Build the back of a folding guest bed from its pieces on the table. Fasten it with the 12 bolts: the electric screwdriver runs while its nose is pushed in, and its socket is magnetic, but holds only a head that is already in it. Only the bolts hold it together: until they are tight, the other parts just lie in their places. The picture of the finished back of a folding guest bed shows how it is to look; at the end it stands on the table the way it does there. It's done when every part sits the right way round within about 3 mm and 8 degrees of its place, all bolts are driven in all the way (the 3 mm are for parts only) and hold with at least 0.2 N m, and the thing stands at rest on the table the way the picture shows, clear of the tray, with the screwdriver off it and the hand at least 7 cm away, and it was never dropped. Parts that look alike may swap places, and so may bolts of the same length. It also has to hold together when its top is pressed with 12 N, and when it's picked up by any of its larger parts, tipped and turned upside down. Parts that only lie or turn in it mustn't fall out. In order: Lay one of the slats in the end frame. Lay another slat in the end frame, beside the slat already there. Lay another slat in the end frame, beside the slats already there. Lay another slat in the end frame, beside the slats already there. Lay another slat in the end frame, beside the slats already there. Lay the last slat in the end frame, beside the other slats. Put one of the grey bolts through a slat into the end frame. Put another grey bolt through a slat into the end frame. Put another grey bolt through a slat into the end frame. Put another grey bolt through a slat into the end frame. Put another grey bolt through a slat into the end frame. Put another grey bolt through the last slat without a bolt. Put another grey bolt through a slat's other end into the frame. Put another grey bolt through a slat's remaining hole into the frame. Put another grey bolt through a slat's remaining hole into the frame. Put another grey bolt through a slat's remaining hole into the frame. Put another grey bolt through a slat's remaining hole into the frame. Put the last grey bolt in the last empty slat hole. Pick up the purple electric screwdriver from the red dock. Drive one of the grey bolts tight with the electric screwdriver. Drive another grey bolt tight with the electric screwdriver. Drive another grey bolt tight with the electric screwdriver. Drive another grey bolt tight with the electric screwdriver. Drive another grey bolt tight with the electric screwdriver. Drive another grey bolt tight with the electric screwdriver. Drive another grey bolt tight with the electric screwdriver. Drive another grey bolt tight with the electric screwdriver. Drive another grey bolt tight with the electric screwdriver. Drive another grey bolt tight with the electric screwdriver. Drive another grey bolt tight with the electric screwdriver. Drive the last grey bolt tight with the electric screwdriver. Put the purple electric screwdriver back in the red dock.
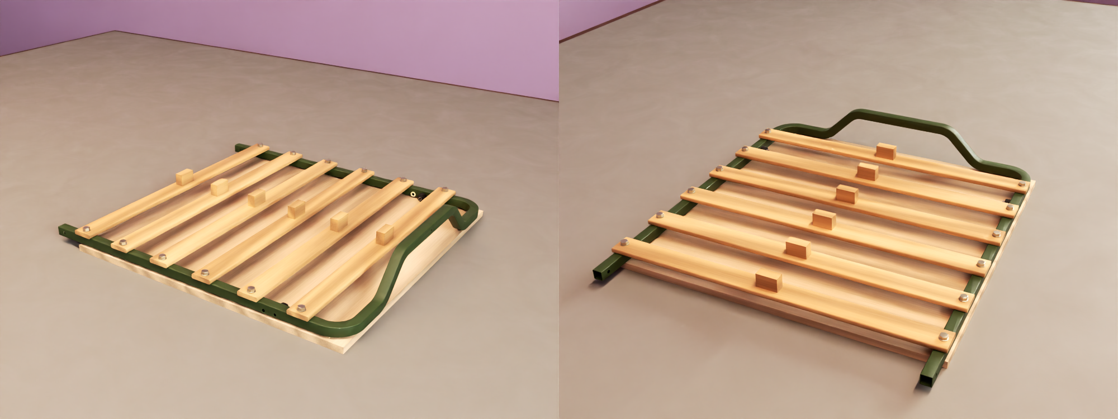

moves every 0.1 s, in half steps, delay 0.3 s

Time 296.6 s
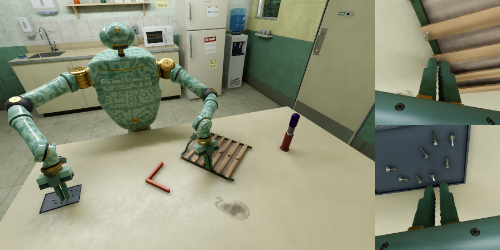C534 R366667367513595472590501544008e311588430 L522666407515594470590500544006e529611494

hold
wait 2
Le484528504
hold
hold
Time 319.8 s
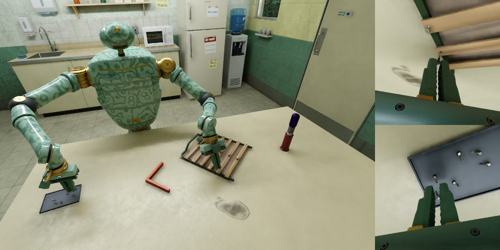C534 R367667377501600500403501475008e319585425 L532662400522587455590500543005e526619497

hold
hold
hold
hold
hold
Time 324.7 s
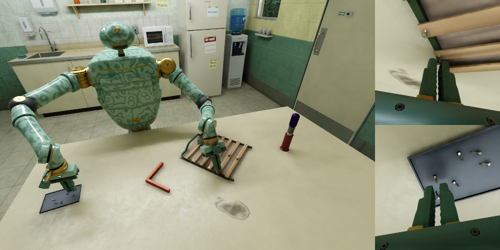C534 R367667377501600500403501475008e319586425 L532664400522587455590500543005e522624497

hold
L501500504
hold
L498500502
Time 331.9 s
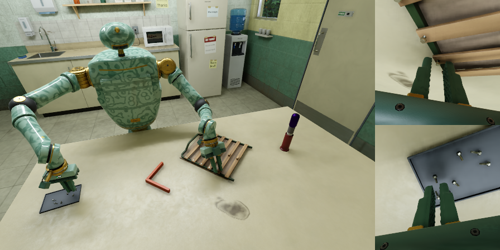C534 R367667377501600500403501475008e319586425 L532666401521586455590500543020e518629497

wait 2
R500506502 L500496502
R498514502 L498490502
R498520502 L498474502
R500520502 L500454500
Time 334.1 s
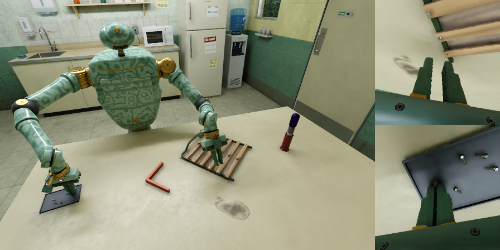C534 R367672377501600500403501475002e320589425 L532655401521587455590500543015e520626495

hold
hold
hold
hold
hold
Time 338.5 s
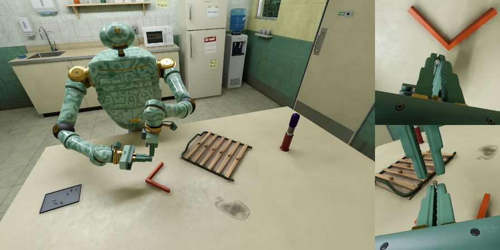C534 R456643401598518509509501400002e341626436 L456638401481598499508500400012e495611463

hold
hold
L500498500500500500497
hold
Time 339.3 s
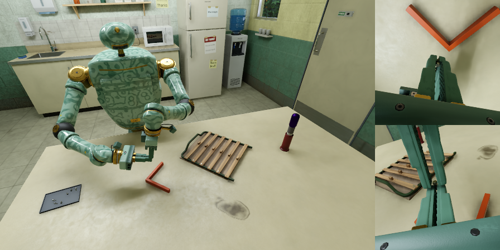C534 R456643401598518509509501400002e341626436 L455640401481598499508500400007e495612463

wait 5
R500498500500500498514
R500498500500500498507
R498500502500500500497
hold
R500500502498500500497
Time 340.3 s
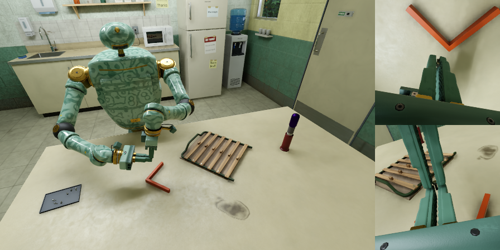C534 R456643401598518509509501400016e341627436 L455640401481598499508500400006e495612463

hold
hold
hold
hold
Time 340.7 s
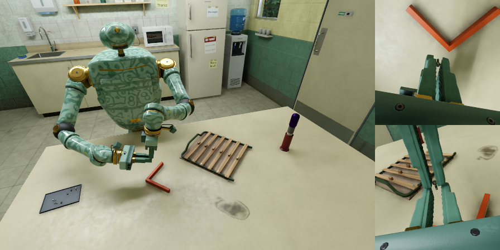C534 R456644401598518509509500400011e341627436 L455640401481598499508500400006e495612463

R494500499
R484500500500500500503
R463502498503502503500
R441504495506504509497
R424508491511510522500 L508500500500494500500
R410512484519516537500 L522504499500482500500
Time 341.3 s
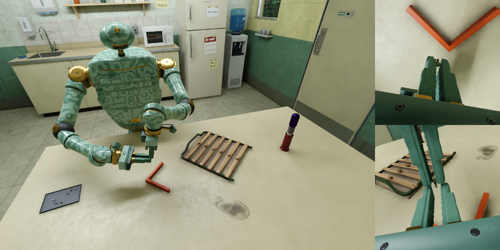C534 R453644401598518509509501400014e337626436 L455640401481598499508500400006e495612463

R403516479525522548500 L544508496500466500500
R396518477527524553500 L566512493500450500500e532512522
R391520472527526555500 L582514492500440500500
R389522470529526557500 L590516492500436500500
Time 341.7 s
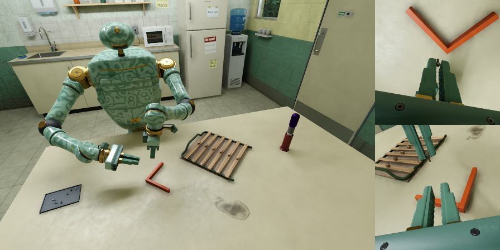C534 R436646398593538502497513401011e321612432 L459641401481598497517500402006e498613465

R387520474529526557503 L595516493500434500500
R386518479527526557500 L595518493500432498500
R386516479527526557497 L591518494500434498500e524506525
R386512477530526559500 L587516495500434500500
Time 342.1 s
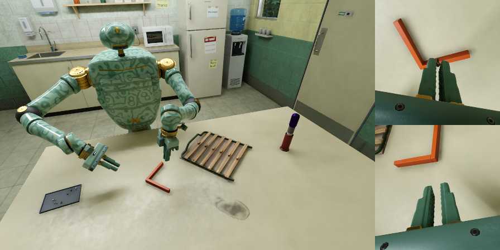C534 R412651392570572498470527409011e312594430 L477644399484598489560501420006e507615471

R386512479530526559497 L587516495500434500500
R385512481527526557500 L587516495500434498500
R390514484527524555500 L589516496500434498500
R401516488526522550500 L591514496498434500500
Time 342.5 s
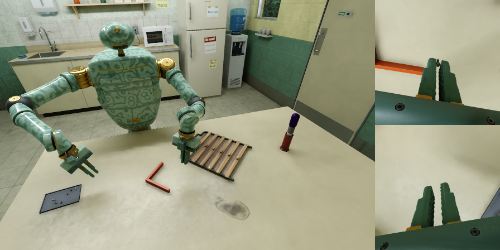C534 R387655387534594506441526424009e314584428 L497648397492598483592501460006e512615475

R428522492519516537500 L595514493498434500500
R460532495509508523500 L593514493500434498500
R483536498505504511500 L585516497500436498500
R494528499 L580518498500438498500
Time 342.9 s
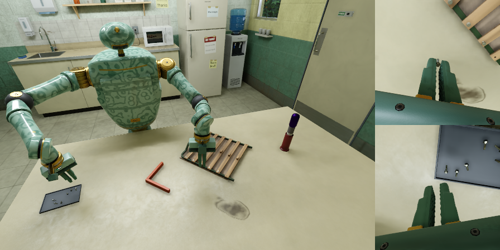C534 R364659384501598521421514440009e321581425 L518652396501598481599501510006e515613477

R498516500 L566522499500448498500
R498506502 L545526500500464498500
L527526500500480498500
L508522498
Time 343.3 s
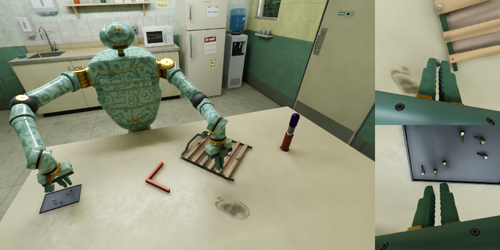C534 R360666384495597525418510443009e324584424 L536657395510598484583500555006e514608473

L500512498
L500504500
hold
hold
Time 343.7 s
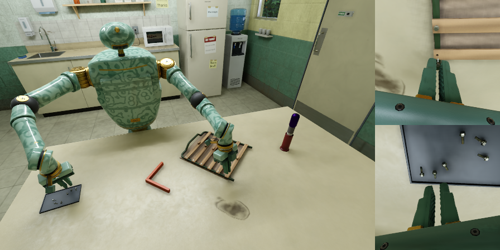C534 R360666384494597525418510443009e324584424 L541662395513598486575500566006e512607471

hold
L500498500
hold
hold
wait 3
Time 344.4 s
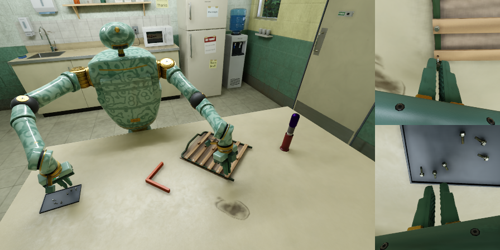C534 R360666384494597525418510443009e324584424 L541662394513598486576500566006e512607471

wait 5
L500502500
L500508502
L500508502
L500506500
hold
hold
hold
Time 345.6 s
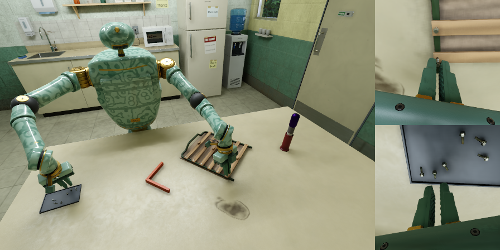C534 R360666384494597525418510443009e324584424 L541664394513598486576499566006e511607471

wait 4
L500500502
L500502502
hold
L498500500
L498500500
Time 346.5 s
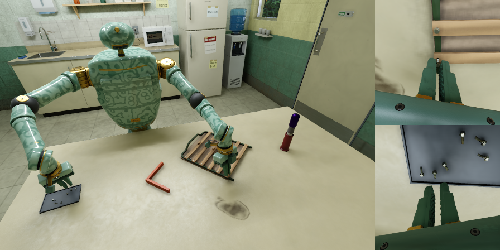C534 R360666384494597525418510443009e324584424 L541664394513598486576500566006e511607471

L500502500
hold
L500502502
hold
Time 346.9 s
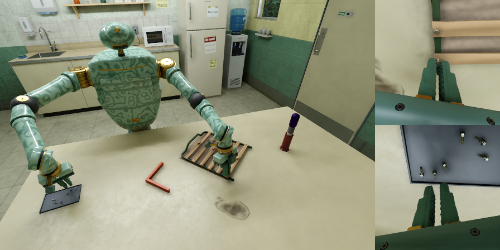C534 R360666384495597525418510443009e324584424 L541665394513598486576500566006e511607470

L498498502
hold
L500500502
L502500502
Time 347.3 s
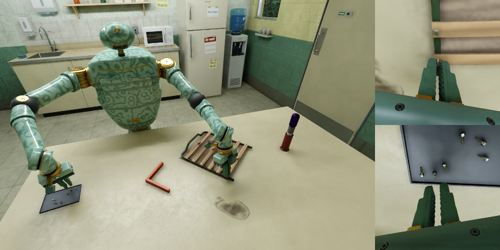C534 R360666384494597525418510443009e324584424 L541665394513598486576500566006e511608471

L502502502
hold
hold
L498500500
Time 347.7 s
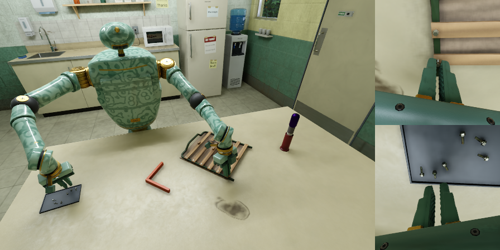C534 R360666384494597525418510443009e324584424 L542666395513598486576500566006e511608471

hold
L498502500
hold
L500502500
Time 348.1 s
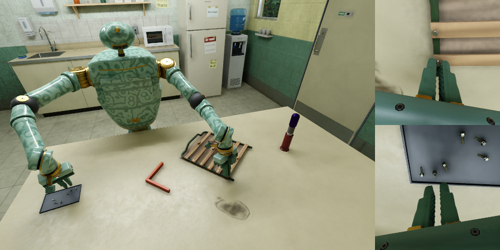C534 R360666384494597525418510443009e324584424 L541666394513598486576500566006e511608471

hold
L502500500
hold
L502500502
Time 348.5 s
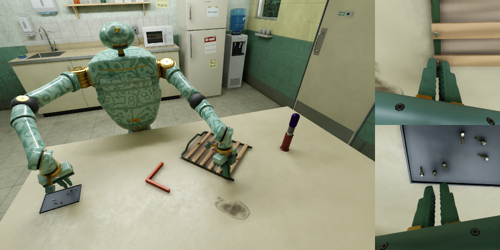C534 R360666384495597525418510443009e324584424 L541666394513598486576500565006e511607470

hold
L502502502
hold
L500500502
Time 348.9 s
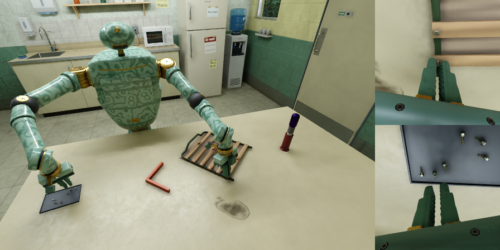C534 R360666384494597525418510443009e324584424 L542666394513598486576500565006e510607470

hold
hold
Le473524492
Re503492497
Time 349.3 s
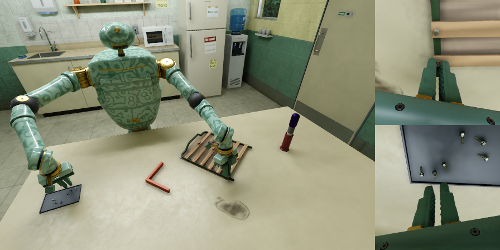C534 R360666384494597525418510443009e324584424 L542666394513598486576500565006e510607470

hold
hold
L498500502
hold
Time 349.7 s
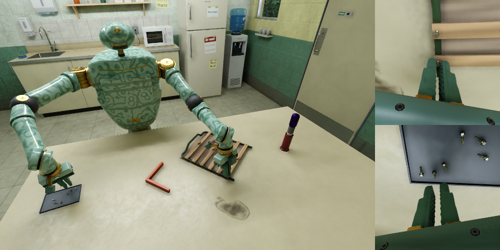C534 R360666384494597525418510443009e324583423 L542666394513598486576500565006e507610469

L497500503
hold
hold
hold
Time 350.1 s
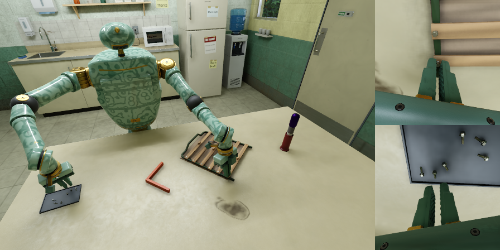C534 R360666384494597525418510443009e324583423 L541666394513598486576500566006e507611469

hold
hold
hold
Le491502496
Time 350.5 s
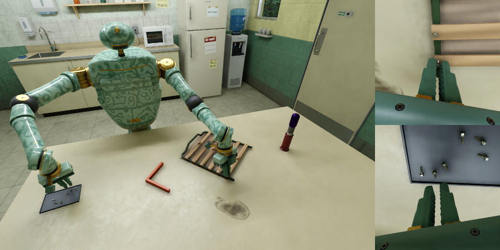C534 R360666384495597525418510443009e324583423 L541666395513598486576500566006e507611469

hold
hold
hold
L500502500
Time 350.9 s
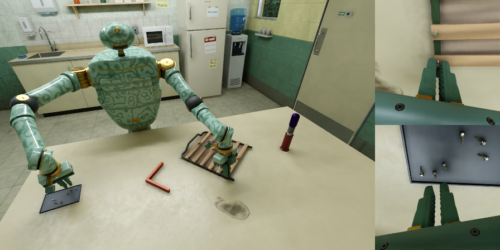C534 R360666384495597525418510443009e324583423 L541666395513598486576500565006e506611469

L502500500
hold
L502500498
L499498496
